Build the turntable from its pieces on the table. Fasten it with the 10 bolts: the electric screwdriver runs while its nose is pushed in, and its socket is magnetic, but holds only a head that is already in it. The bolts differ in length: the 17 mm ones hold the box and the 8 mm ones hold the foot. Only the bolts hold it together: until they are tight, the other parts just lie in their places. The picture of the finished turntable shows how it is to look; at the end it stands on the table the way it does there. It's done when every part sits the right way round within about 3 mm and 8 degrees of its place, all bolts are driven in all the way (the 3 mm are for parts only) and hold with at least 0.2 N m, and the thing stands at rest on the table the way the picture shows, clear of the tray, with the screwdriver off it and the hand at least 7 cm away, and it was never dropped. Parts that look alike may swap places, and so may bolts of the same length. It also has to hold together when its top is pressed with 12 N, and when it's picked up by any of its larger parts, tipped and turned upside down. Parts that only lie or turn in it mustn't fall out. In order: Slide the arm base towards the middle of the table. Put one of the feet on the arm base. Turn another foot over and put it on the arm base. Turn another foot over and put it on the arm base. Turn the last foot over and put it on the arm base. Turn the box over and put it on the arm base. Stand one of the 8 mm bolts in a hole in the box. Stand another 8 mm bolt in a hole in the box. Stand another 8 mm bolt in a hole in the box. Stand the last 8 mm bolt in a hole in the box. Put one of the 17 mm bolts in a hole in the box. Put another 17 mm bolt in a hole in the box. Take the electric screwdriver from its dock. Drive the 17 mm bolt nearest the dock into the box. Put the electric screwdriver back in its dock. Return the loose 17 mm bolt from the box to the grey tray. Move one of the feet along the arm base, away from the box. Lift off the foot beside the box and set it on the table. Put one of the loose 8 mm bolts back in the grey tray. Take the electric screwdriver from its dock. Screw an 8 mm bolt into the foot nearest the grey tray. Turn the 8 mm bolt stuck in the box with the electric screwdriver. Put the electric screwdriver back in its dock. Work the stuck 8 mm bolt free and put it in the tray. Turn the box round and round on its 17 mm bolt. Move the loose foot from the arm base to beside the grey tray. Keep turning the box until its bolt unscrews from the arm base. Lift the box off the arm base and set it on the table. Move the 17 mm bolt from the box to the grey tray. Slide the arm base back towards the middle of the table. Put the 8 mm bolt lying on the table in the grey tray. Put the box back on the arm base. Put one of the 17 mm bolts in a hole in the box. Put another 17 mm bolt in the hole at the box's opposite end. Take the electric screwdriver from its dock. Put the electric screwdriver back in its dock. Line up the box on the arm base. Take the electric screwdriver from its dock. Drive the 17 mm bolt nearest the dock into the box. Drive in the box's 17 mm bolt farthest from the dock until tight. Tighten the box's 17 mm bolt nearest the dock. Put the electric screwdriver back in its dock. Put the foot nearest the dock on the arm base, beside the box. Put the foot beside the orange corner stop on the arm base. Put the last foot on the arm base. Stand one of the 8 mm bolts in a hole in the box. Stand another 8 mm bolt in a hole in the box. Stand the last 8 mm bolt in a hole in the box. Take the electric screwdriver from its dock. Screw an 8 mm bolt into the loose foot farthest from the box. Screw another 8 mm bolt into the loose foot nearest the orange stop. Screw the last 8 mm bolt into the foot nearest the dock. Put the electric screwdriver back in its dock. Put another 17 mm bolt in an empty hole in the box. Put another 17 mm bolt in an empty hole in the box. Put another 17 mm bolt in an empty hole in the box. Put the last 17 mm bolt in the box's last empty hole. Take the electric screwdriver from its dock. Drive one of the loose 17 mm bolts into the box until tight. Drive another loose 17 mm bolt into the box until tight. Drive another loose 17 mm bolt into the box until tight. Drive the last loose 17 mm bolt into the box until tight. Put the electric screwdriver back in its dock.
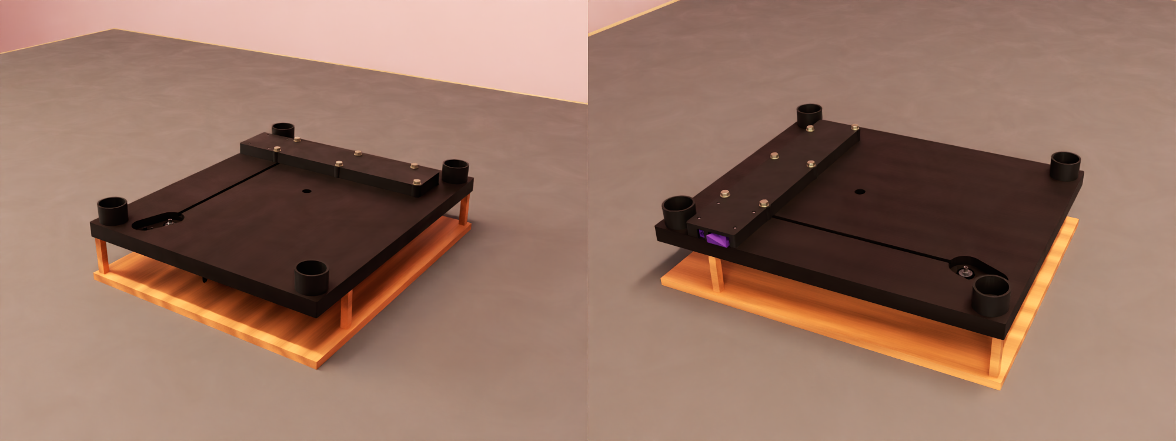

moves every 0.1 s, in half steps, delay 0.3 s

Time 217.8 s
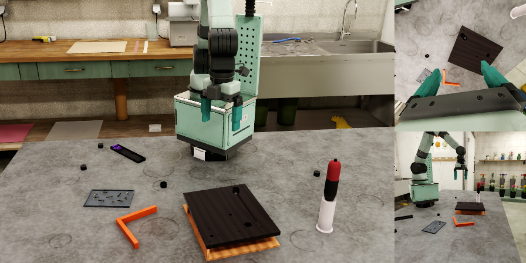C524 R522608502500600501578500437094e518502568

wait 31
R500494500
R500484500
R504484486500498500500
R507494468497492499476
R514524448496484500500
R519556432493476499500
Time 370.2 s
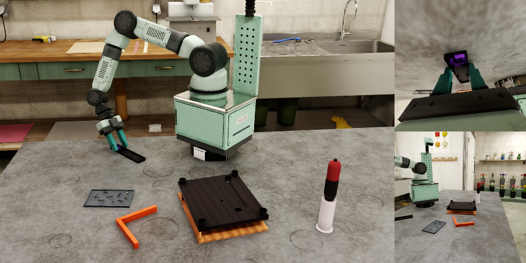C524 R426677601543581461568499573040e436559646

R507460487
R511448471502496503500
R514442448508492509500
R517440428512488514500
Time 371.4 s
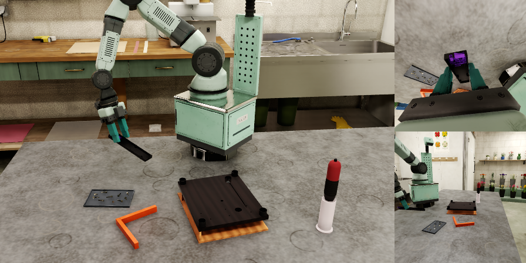C524 R435652569523596486551500586040e447524608

R536468413512480530500
R536470422511480528500
R536472425511480528500
R538474428509482529500
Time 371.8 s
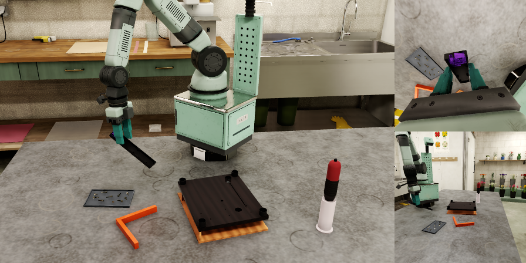C524 R442645551503600499538500593040e463514583

R541476431508482530500e608488423
R545476429508482530500
R548476430507480528500
R551476428506480531500
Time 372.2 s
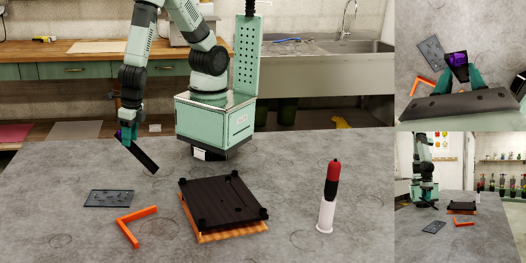C524 R450639536482598505525500597040e484510566

R558478424505478534500
R565480420504478536500
R569482420503478537500e623526461
R573484418499476539500
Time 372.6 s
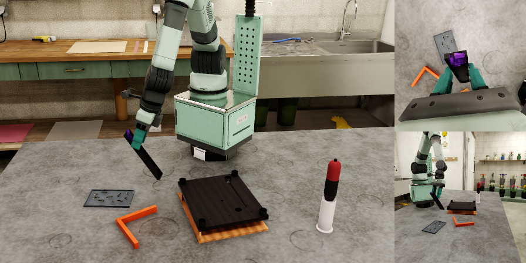C524 R460634521460591505511500599040e505511555

R574490419499476539500
R573496422498476538500
R575502426497478536500
R579508424495478535500
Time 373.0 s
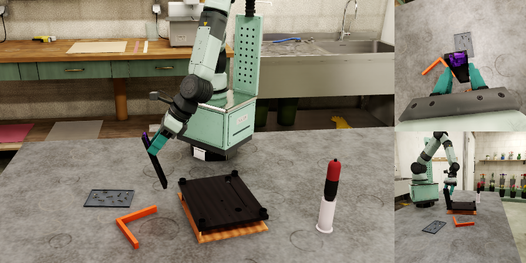C524 R474631505436577497495499600040e530517547

R576516423494478533500
R571528426494480531500
R559542437496486521500
R551552448496492514500
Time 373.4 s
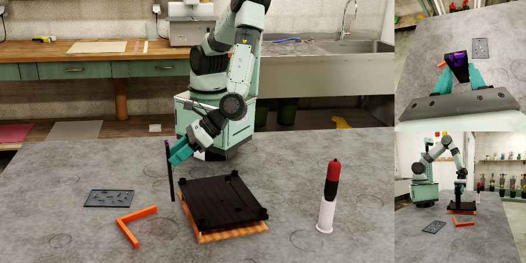C524 R492633487419556482478499597040e549530542

R538548469
R528536489
R515520498
R504508500
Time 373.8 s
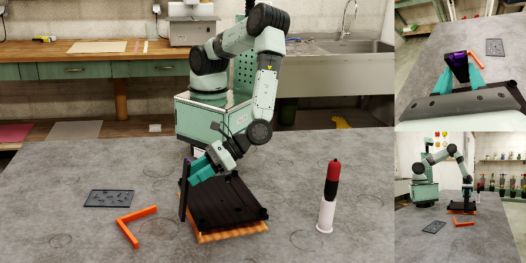C524 R500641479416549477473499596040e558545537

hold
hold
hold
hold
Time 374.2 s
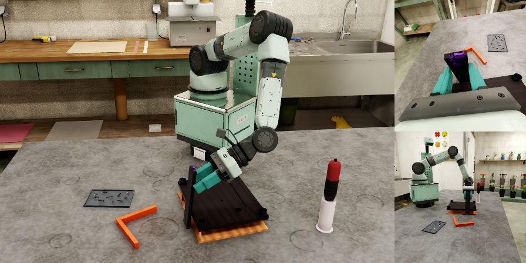C524 R502644478416549477473499596040e559547536

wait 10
R504502500
R513506499
R514510501
R509510500
R503508501
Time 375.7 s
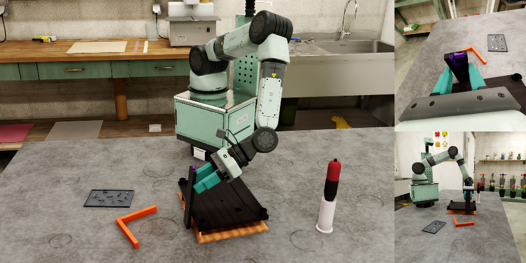C524 R504645478416549477473499596040e559548536

R503506501
hold
hold
hold
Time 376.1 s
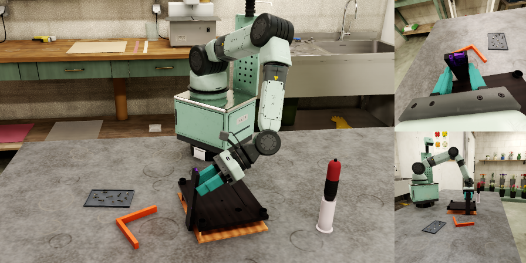C524 R504646478416549477473499596040e560549536

hold
hold
hold
hold
hold
R500502500
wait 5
R500502500500500500518
hold
hold
hold
R500500500501500497500
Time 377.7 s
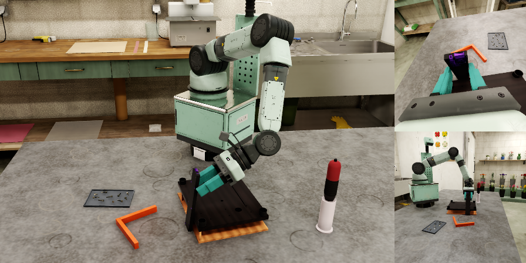C524 R505647478416548477473499596049e560550536

R502498499504500486500
R503498501510500469500
R504498503513500454500
R504500503515500446500
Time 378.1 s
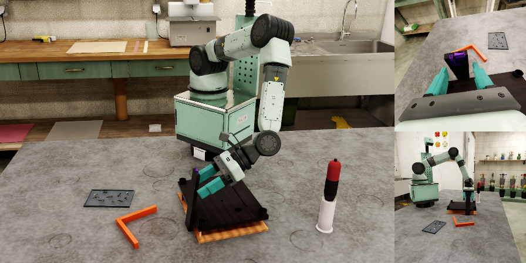C524 R505647478416550477473499596058e559548536

R505498502517500440500
R504496500519500439500
R504494500518500437500
R504494500517500440500
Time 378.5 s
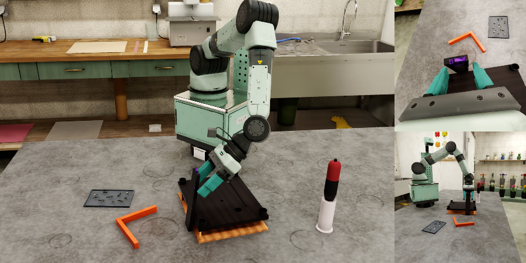C524 R505647479437576483473498596058e539533535

R503494501518500437500
R504494503519500436500
R503494501520500434500
R503494501519500432500
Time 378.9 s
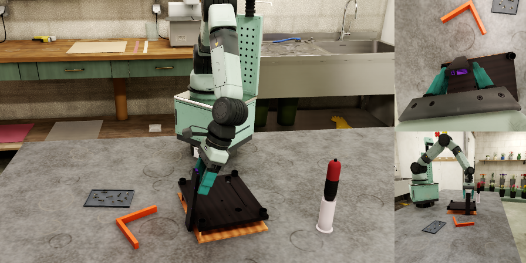C524 R507646479475597494472498596058e509528536

R498498501521502431500
R497502499521500431500
R489522497517500440500
R484544495512500456500
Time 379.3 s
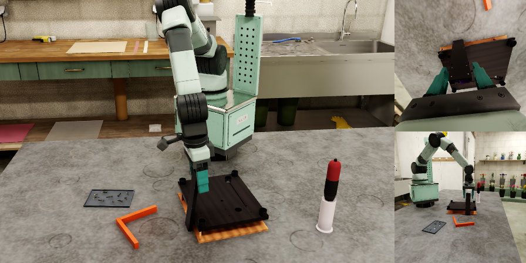C524 R507644479520598507471499596058e480538538

R479560496508500473500
R481564495505500484500
R482562496502500492500
R482558496
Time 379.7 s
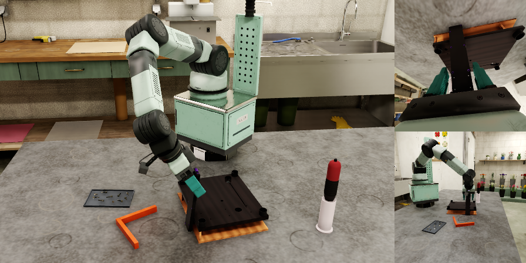C524 R505649478554582517471499596058e465558536

R487540498
R495518498500500500500
hold
hold
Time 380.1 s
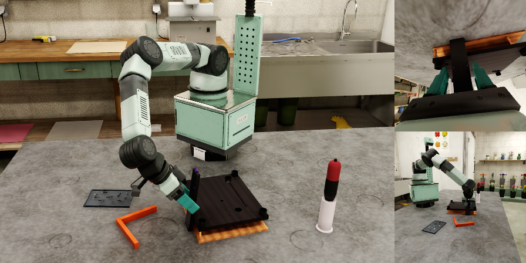C524 R501662477558579518471500596058e463570534

hold
hold
hold
hold
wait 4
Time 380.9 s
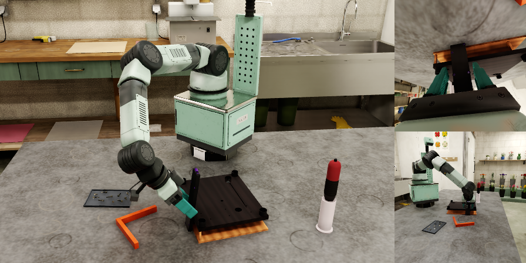C524 R501662477558579518471500596058e463570534

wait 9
R498500501500502500496
R496500500
R493498499501504502500
hold
hold
R498500501500500500460
R498500501500500500460
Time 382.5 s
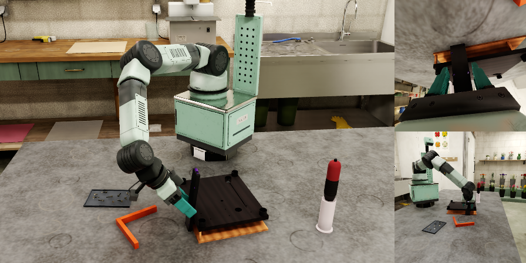C524 R500662477558579517473499596054e463569534

R500500500500500500460
hold
hold
hold
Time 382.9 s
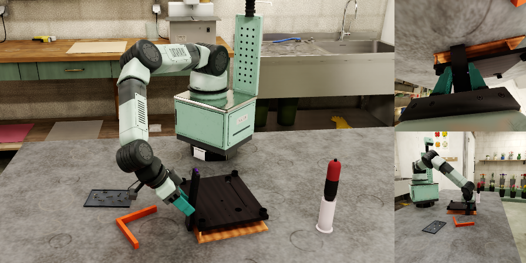C524 R500662477558579517473499596040e463569535

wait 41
R497496499
R497486499
R495468498
R495450498
R502442499499498514500
R519446501498496540500
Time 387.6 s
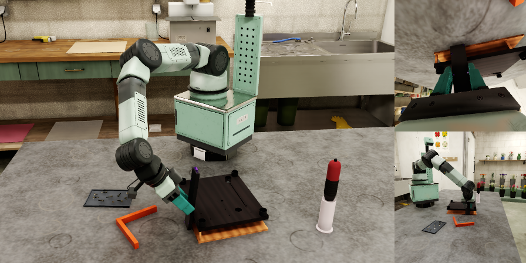C524 R499659477558579517473499596040e462567535

R533466502494496559500
R540486502491496565500
R539502503489496566500
R538506502486496565500
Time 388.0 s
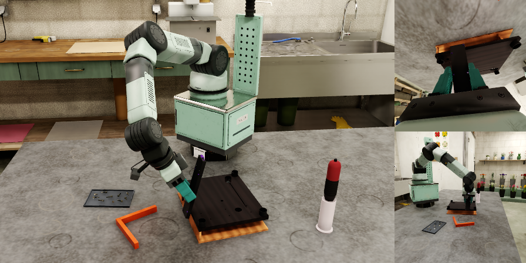C524 R502649477538591516472494596040e472550535

R537506500482496565500
R537508500481496564500
R542508502479494565500
R545508502476494564500
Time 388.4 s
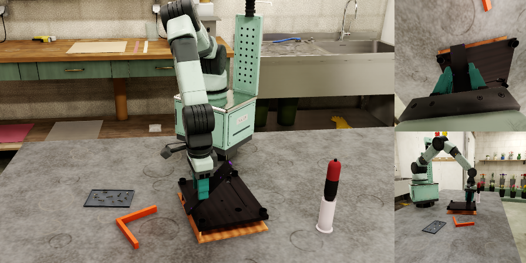C524 R510650478487599505473491596040e501536532

R548514503474496563500e688532516
R550522504473496559500
R545528502477496545500
R533538502486496528500
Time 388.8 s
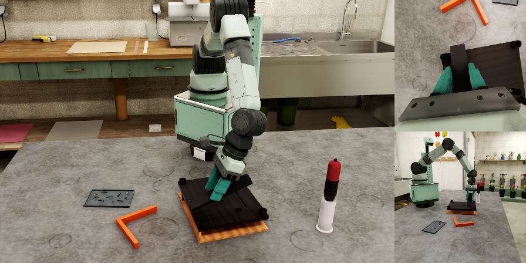C524 R519653478446583488473496596040e537537533

R513534502493498513500
R505520502
hold
hold
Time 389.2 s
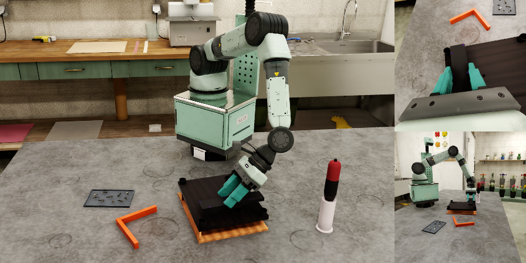C524 R525659478432571479471500596040e557549535

hold
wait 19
R500508500
R501516497500502500500
R501520497
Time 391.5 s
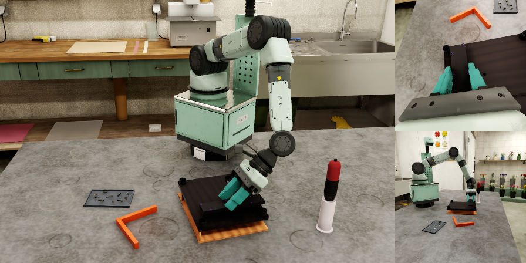C524 R525659478432571480471500596040e558549534

R499520498
R500514500
R500512500
R500508500
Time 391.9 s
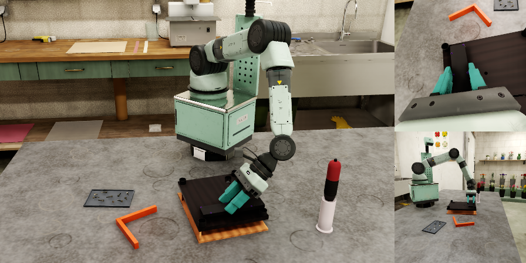C524 R525663478432571480472500596040e558552533

R500506500
hold
hold
hold
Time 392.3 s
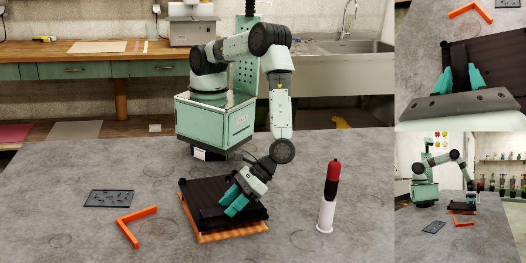C524 R525665478432571480472500596040e558554533

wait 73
R500500500500500500514
R500500500500500500512
hold
hold
hold
R500498500
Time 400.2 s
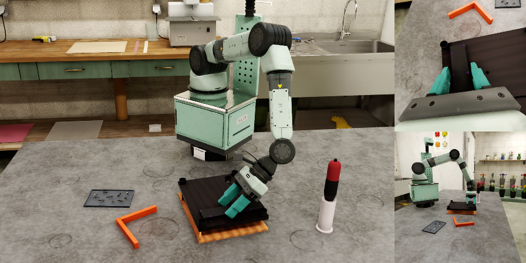C524 R525665478432571480472500596052e558554533

R500494500
R500488500
R498482501
R488474502498506497500
R471468505495516491472
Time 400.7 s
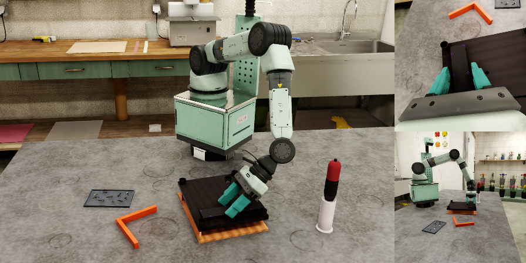C524 R525663478432571480472500596052e558553533

R447474507488532484500
R423488514482550476500
R412500515477562472500
R418504517477566472500
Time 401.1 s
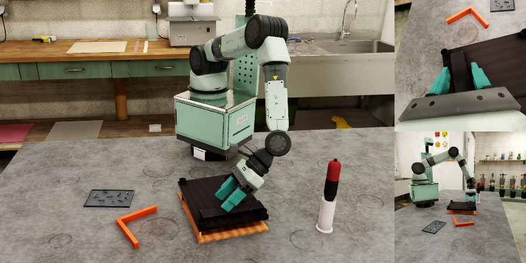C524 R520658479435574485483506598052e553547533

R430504514481566474500
R432504513481568474500
R438504512483568478500
R440504511484570479500
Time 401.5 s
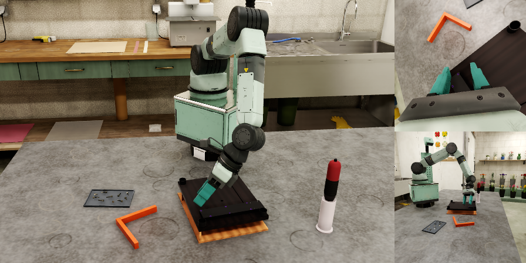C524 R503658482446584500531520593034e537542530

R441504510485570481500
R440504511486572480500
R444504511487572482500
R441502510490574483500
